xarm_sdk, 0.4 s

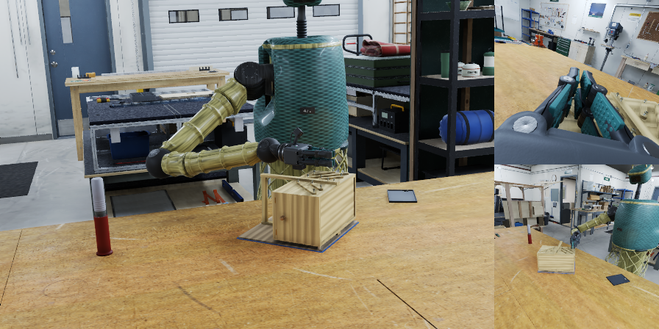R 723 11 208, 61 79 -2, 79 -61 -5, 6. Base. Camera 2573 -239 626, -97 0 -22, 1 100 -5
arm.set_servo_cartesian([723.1, 10.7, 208.1, -110.8, -86.7, -17.0])
arm.set_gripper_position(43)
base.move(0.0, 0.0, 0.0)

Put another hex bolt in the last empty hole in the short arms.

arm.set_servo_cartesian([723.3, 10.3, 205.0, -110.8, -86.7, -16.9])
arm.set_gripper_position(0)
